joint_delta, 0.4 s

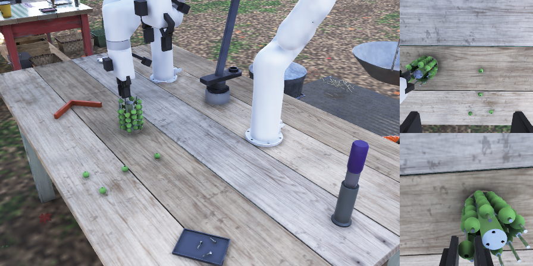R joints 109 10 -68 128 12 49 -143, 394 -22 140, 0 0 -100, 6 100 0, 16. L joints 63 -31 -25 123 -13 85 -137, 356 165 342, 0 0 -100, -1 100 0, 89. Camera 860 1068 644, -50 -70 -51, -81 59 0

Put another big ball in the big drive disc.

R489512510499514497490515 L462511472606486382553460
